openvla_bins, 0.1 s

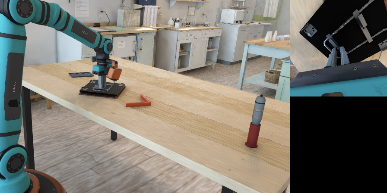R -237 -59 1640, -7 94 32, 57 -23 79, 14. Base. Camera 1297, 7 -94 -32

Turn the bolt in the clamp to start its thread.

128 127 129 130 94 117 32 128 128 128
